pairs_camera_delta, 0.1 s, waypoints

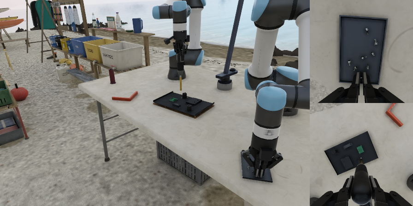R 148 -268 1323, 6 91 41, -39 -36 85, 36. L 361 233 789, 6 91 42, 98 4 -22, 6. Camera 590, -6 -91 -41

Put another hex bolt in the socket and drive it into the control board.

R: position x=+0 y=+0 z=+0 rotation rx=+0.4 ry=-0.1 rz=+0.2 grip=-15 | L: position x=+0 y=-7 z=+1 grip=-6
